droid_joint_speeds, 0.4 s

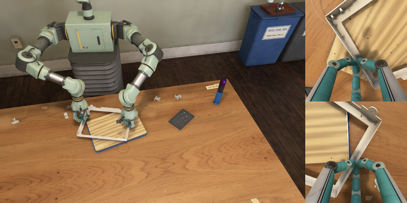R joints 98 15 -118 98 -119 75 -16, 523 -53 49, 19 -3 -98, -17 -99 -1, 0, tips 0 -9 143, 6 3 142, -6 3 142. L joints 101 30 -127 80 -94 73 -78, 577 239 50, 0 1 -100, -17 -99 -1, 0, tips 0 9 143, 6 -3 142, -6 -3 142. Torso joints 302. Base. Camera 1437 295 1165, -68 6 -73, 7 100 2

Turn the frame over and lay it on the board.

[-0.05, -0.24, 0.07, -0.75, 0.43, -0.12, -1.34, 1.00, 0.000, 0.003, 0.001, 0.000, 0.000, 0.000, 0.000, 0.000, 0.000, 0.15, 0.30, -0.05, 0.40, -0.12, 0.03, 0.86, 1.00, 0.000, -0.003, 0.001, -0.003, 0.002, 0.001, 0.003, 0.002, -0.001, 0.000, 0.000, 0.000, 0.000]
